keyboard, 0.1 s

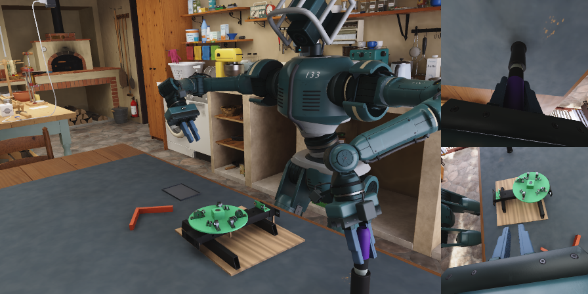R -107 317 1228, 41 77 -49, -77 0 -63, 17. L 281 447 686, 18 93 -31, 87 0 50, 29. Base. Camera 584, -1 28 96, 100 5 0

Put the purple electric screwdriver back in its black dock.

L> f1 x29
